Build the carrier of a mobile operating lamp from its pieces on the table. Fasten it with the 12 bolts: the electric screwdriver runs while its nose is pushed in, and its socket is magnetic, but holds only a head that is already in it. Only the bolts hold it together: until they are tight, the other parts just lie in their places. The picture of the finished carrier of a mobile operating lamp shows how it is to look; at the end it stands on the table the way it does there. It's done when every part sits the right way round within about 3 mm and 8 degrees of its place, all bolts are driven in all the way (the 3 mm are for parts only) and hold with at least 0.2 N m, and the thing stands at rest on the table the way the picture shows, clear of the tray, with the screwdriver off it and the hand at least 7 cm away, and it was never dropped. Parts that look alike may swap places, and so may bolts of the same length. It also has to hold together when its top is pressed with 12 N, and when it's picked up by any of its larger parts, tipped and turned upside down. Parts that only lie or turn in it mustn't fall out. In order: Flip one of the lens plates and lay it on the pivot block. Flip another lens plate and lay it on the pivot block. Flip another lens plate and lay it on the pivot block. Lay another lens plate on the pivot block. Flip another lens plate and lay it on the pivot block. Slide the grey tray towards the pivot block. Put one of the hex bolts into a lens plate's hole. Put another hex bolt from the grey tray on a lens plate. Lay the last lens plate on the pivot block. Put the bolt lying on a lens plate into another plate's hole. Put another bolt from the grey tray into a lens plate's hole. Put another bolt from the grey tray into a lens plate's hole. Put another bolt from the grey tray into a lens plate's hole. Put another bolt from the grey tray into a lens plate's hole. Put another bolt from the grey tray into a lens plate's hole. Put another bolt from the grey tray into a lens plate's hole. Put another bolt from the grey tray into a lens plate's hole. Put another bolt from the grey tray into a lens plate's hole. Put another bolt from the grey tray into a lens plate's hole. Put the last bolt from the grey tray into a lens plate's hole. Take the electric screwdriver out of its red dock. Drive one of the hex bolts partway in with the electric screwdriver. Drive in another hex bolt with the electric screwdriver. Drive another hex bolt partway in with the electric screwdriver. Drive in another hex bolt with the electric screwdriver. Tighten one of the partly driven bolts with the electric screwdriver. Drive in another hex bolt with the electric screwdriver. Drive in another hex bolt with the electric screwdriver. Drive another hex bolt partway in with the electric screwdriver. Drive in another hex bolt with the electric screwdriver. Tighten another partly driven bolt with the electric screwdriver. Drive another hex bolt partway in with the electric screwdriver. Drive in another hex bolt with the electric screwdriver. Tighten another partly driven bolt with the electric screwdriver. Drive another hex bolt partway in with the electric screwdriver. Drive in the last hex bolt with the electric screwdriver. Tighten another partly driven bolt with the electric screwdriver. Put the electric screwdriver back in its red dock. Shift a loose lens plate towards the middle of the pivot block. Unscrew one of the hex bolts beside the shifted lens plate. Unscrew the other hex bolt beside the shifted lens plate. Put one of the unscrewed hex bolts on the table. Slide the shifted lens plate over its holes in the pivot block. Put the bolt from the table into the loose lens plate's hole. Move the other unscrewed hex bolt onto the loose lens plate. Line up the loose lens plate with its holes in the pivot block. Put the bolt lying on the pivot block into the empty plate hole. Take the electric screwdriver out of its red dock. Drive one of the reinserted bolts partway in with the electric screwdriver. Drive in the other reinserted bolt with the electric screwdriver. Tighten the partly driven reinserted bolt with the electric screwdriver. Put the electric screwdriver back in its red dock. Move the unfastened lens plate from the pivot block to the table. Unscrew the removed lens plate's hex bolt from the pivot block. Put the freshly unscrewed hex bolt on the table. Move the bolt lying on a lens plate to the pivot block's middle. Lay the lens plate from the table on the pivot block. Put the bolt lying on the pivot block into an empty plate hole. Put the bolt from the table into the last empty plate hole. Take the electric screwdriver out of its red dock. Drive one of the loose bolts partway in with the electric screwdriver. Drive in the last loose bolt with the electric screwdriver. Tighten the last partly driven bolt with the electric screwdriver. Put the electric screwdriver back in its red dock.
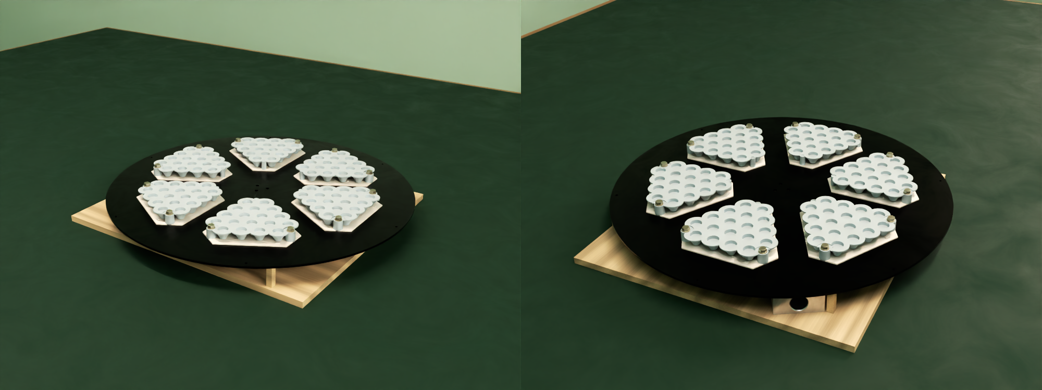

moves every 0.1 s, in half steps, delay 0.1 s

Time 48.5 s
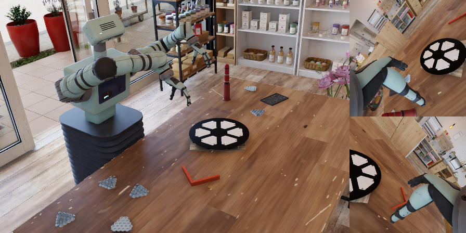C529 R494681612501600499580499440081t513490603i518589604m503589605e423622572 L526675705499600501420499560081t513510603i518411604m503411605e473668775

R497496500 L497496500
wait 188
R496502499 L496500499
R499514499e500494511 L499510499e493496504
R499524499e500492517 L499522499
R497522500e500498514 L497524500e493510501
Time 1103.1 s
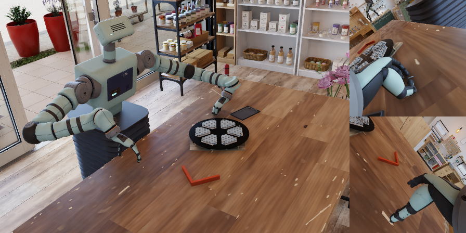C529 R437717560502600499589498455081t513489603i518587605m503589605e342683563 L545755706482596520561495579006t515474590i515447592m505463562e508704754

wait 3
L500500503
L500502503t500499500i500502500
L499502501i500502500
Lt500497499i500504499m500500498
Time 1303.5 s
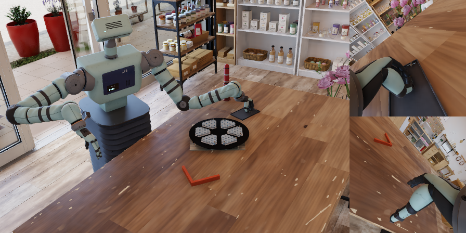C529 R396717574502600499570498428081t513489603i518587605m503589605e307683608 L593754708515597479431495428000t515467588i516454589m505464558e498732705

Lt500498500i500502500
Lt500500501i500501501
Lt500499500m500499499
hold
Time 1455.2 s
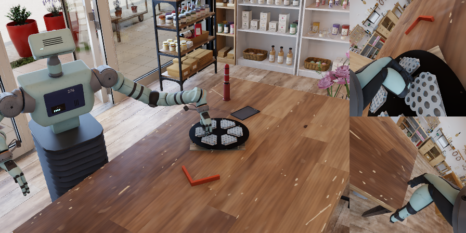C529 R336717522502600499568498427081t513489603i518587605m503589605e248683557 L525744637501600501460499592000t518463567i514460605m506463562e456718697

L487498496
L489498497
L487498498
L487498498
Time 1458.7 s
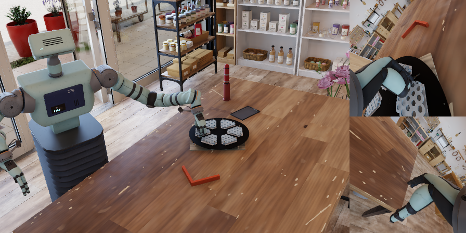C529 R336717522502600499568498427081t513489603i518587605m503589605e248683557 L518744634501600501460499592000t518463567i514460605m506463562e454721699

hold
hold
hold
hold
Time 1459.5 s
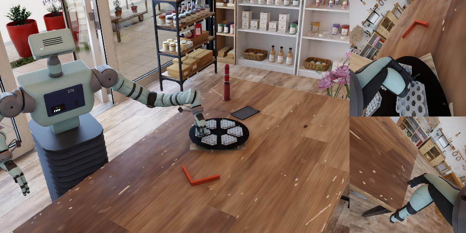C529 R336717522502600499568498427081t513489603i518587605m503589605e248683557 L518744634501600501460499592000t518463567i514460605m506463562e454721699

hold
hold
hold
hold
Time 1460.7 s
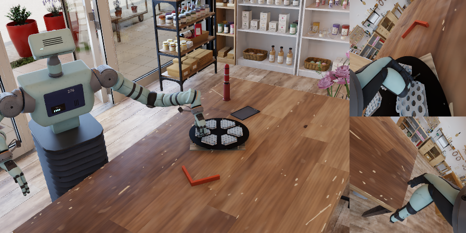C529 R336717522502600499568498427081t513489603i518587605m503589605e248683557 L518744634501600501460499592000t518463567i514460605m506463562e454721699

hold
hold
hold
hold
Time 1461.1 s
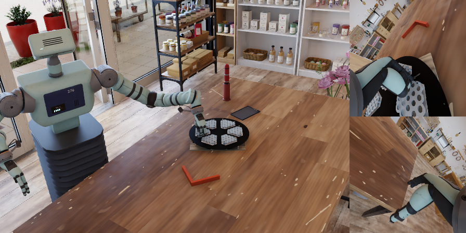C529 R336717522502600499568498427081t513489603i518587605m503589605e248683557 L518744634501600501460499592000t518463567i514460605m506463562e454720699

hold
hold
hold
hold
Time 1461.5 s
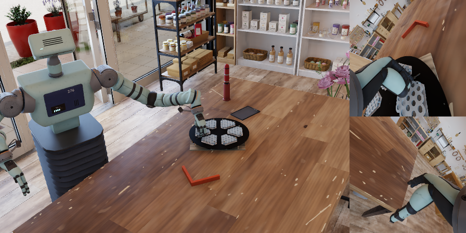C529 R336717522502600499568498427081t513489603i518587605m503589605e248683557 L518744634501600501460499592000t518463567i514460605m506463562e454721699

hold
hold
hold
hold
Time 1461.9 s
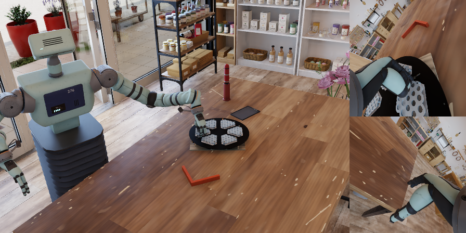C529 R336717522502600499568498427081t513489603i518587605m503589605e248683557 L518744634501600501460499592000t518463567i514460605m506463562e454721699

L496498501
L492498500
L490498498
L489498497
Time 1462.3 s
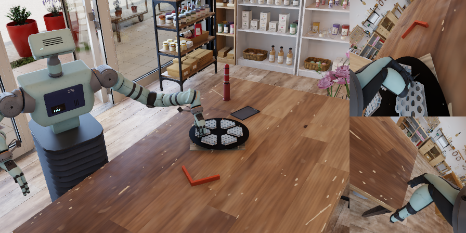C529 R336717522502600499568498427081t513489603i518587605m503589605e248683557 L518744634501600501460499592000t518463567i514460605m506463562e453721700

L489496497
L489496497
L489498497
L490498498
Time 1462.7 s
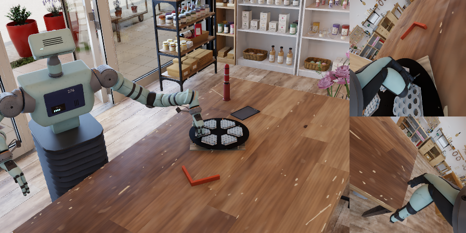C529 R336717522502600499568498427081t513489603i518587605m503589605e248683557 L515744633501600501460499592000t518463567i514460605m506463562e452721700

L490496498
L492496497
L494498497
L496496499
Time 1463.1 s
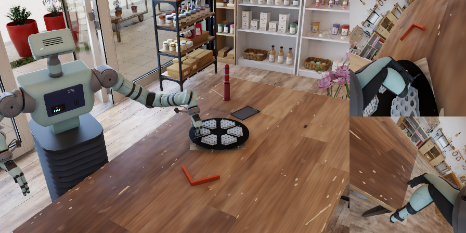C529 R336717522502600499568498427081t513489603i518587605m503589605e248683557 L514744632501600502460499592000t518463567i514460605m506463562e452722701

L499494501
L500490503
L500480503
L500470503e509492497
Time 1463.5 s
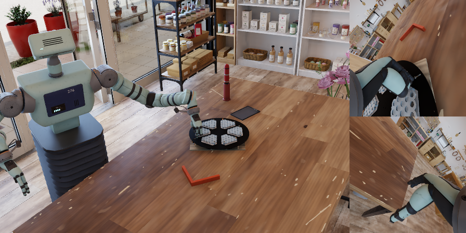C529 R336717522502600499568498427081t513489603i518587605m503589605e248683557 L513743632501600502460499592000t518463567i514460605m506463562e452721701

L499464501
L497464500
L496470501
L497480503
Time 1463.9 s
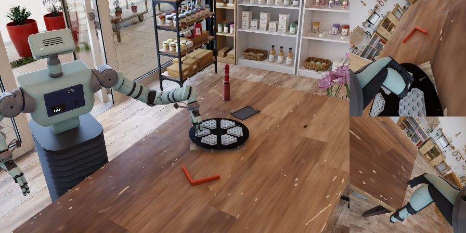C529 R336717522502600499568498427081t513489603i518587605m503589605e248683557 L513736632501600501460499592000t518463567i514460605m506463562e455718702

L499490501
hold
hold
L499496501
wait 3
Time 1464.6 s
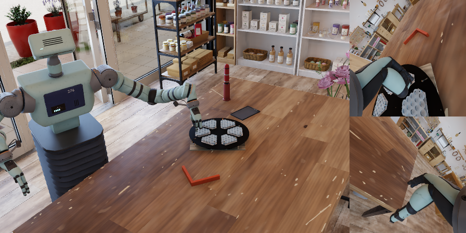C529 R336717522502600499568498427081t513489603i518587605m503589605e248683557 L513734632501600501460499592000t518463567i514460605m506463562e455717702

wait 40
Lt499500507i499493502
Lt498508525i498477504
Lt496528536i498461502
Lt496543529i500459497
Lt497540514
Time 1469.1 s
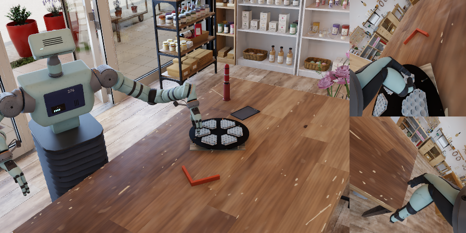C529 R336717522502600499568498427081t513489603i518587605m503589605e248683557 L513734632501600501460499592027t514484602i512426607m506463562e455717702

Lt499526501
Lt499512498
Li500498500
hold
hold
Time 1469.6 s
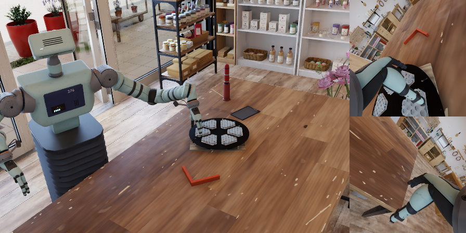C529 R336717522502600499568498427081t513489603i518587605m503589605e248683557 L513734632501600501460499592061t513510603i513411604m506463562e455717702

L499498501500500503500t500495501i499510499
L497500500499500504500t500491500i499517491
L497504500497502506500t500488495i500516489
L499506501498502510500t500487488i501511488
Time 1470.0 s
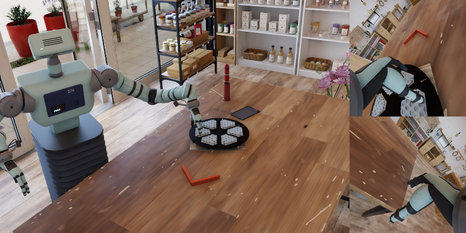C529 R336717522502600499568498427081t513489603i518587605m503589605e248683557 L513735632498600500461499592044t513502603i513428597m506463562e455717702

L497508503498504513500t500488487i501510494
L499508504496504513500t500489491i501510498
L500508503494504514500t500489496i500505500
L497510500497504514500t501490499i501505500
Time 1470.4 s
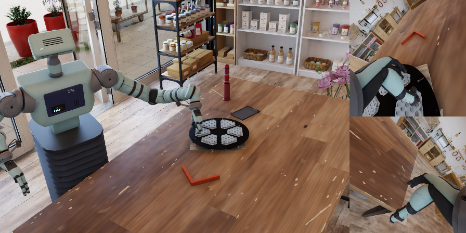C529 R336717522502600499568498427081t513489603i518587605m503589605e248683557 L513738632487599498464497593024t513487591i514438592m506463562e456717701

L497510500497502514500t501495499i501504500
L499510501497502514500i500504500
L500508500497504511500i500502500
L500504500499502507500t500499500
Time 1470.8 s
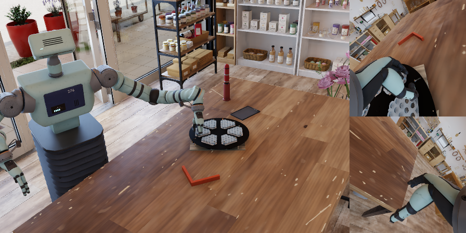C529 R336717522502600499568498427081t513489603i518587605m503589605e248683557 L512741632477597496467496594017t514482590i514442592m506463562e458716698

Lt499500500i500501500
L499498501499500501500t500497499i501504498m500500499
Lt500492498i501508497m500500497
Lt501498500i500499500m499500500
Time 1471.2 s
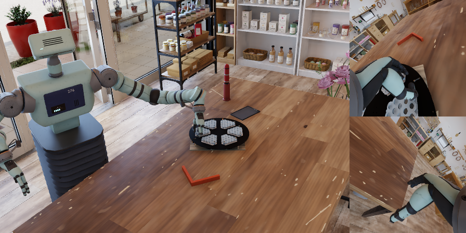C529 R336717522502600499568498427081t513489603i518587605m503589605e248683557 L512741632475597496467496594012t514479590i515446590m506463561e458716698

hold
Lt500502501m500500502
hold
hold
hold
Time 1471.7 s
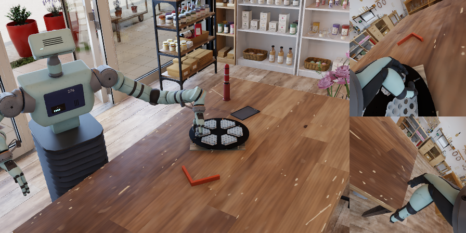C529 R336717522502600499568498427081t513489603i518587605m503589605e248683557 L512741632475597496467496594013t514479590i514443591m505463562e458716698

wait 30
L497498503t500495500i500505500
L497500503500502500500
L497500500
L494502497501502499500t500501500i500501500
L493504499501502499500t500499499i500502499m500500499
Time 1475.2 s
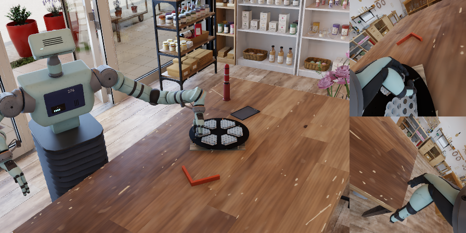C529 R336717522502600499568498427081t513489603i518587605m503589605e248683557 L512742632475597496468495595007t514474590i515447591m506463562e458716698

L493504499500504500500t501496498i501505498m500500497
L493506499t501495498i501506498
L493506499500502500500t501495498m500500497
L494506500500502500500t500502502i499497502m500500502
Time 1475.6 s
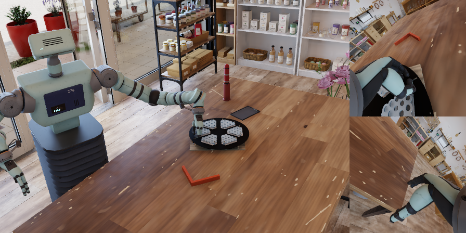C529 R336717522502600499568498427081t513489603i518587605m503589605e248683557 L511744631475597497470495595000t515471588i516452590m506463559e457717698

L494506500500502500500t500503502m500500502
L494506500
L499504501m500500502
L500506503e499508490
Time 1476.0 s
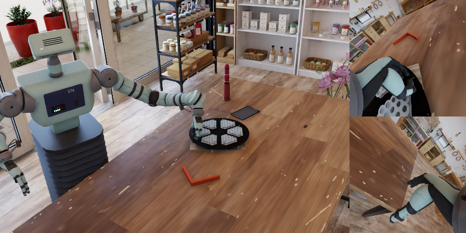C529 R336717522502600499568498427081t513489603i518587605m503589605e248683557 L510746631475597497471495596005t515473590i515448592m506463561e456718697

L499508501
L499508501
L499506501
L499496501
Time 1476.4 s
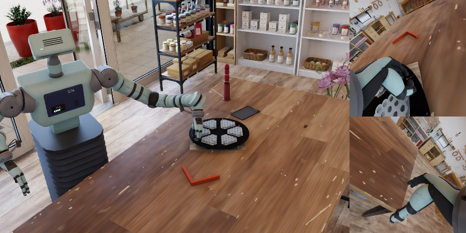C529 R336717522502600499568498427081t513489603i518587605m503589605e248683557 L510748631475597497471495596005t515474590i515448591m506463562e456719696

hold
hold
hold
hold
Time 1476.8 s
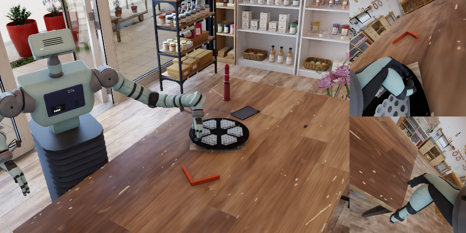C529 R336717522502600499568498427081t513489603i518587605m503589605e248683557 L510748631475597497471495596005t515474590i515448592m506463562e456719697

hold
hold
L499500501
L499502501t500498500i500502500
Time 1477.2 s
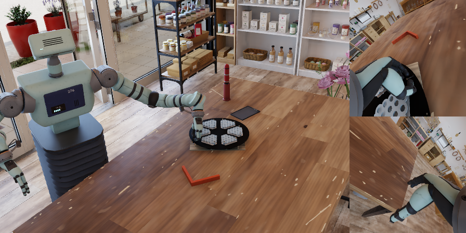C529 R336717522502600499568498427081t513489603i518587605m503589605e248683557 L510748631475597497471495596005t515474590i515448592m506463562e456719697

L499504501t500497499i500502499
Lt501495498i501504498m500500497
L499502504t501494498i501505498
hold
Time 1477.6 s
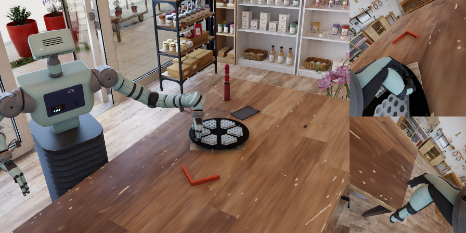C529 R336717522502600499568498427081t513489603i518587605m503589605e248683557 L510748631475597497471495596000t515469589i516452589m506463560e456719696

Lt500497499m500500497
Lt500497499i500502500
Li500502500m500500497
Lt500500501i500500501m500500497
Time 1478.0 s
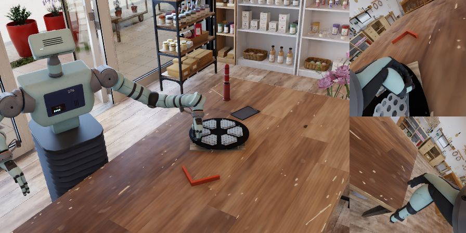C529 R336717522502600499568498427081t513489603i518587605m503589605e248683557 L510748631475597497471495596000t516466588i516454589m506463557e456719697

Li500501501
Lt500499501
Lt500499500
Lt500498499i500501500m500500501
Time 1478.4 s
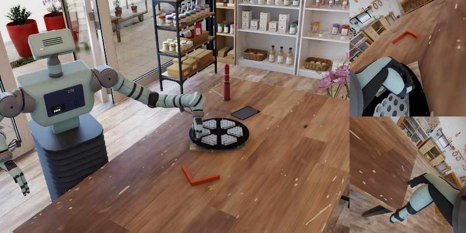C529 R336717522502600499568498427081t513489603i518587605m503589605e248683557 L510748631475597497471495596000t515466589i516455590m506463555e456719697

hold
hold
hold
Lt500498500
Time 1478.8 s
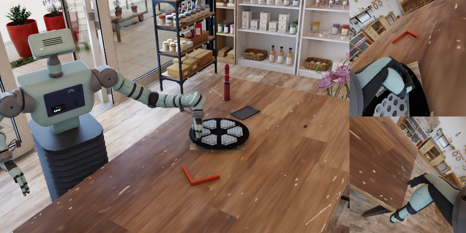C529 R336717522502600499568498427081t513489603i518587605m503589605e248683557 L510748631475597497471495596000t515466589i516455590m506463556e456719697

hold
Li500502500
hold
hold
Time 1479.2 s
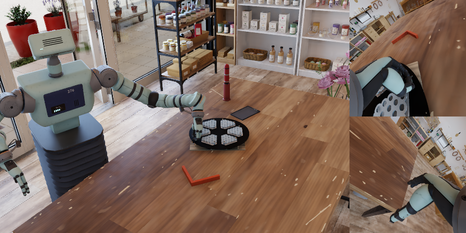C529 R336717522502600499568498427081t513489603i518587605m503589605e248683557 L510748631475597497471495596000t515466589i516455590m506463556e456719697

Lt500498499
hold
hold
hold
hold
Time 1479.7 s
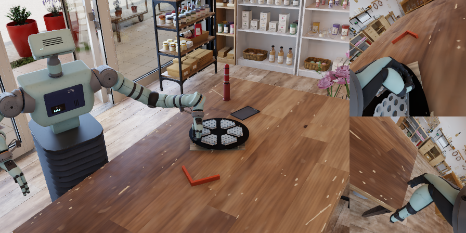C529 R336717522502600499568498427081t513489603i518587605m503589605e248683557 L510748631475597497471495596000t515466589i516455590m506463556e456719697

Lt500497499i500502499
Li500503499m500500499
Lt500496498m500499498
Li501504498
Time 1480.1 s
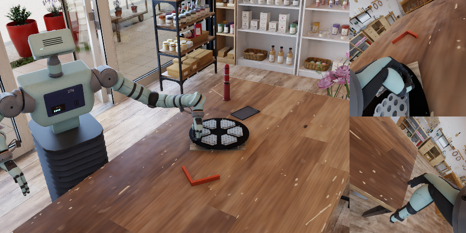C529 R336717522502600499568498427081t513489603i518587605m503589605e248683557 L510748631475597497471495596000t515466589i516455590m506463555e456719697

Lt500495498m500499498
hold
hold
Lm500500499
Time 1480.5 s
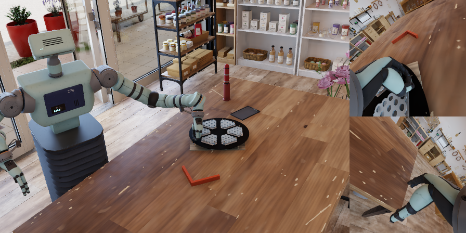C529 R336717522502600499568498427081t513489603i518587605m503589605e248683557 L510748631475597497471495596000t515465589i516456590m506462553e456719697

hold
hold
hold
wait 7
Li500503499
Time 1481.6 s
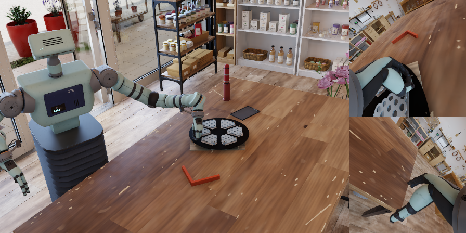C529 R336717522502600499568498427081t513489603i518587605m503589605e248683557 L510748631475597497471495596000t515465589i516456590m506462553e456719697

hold
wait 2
Li501504499
hold
Li500503499
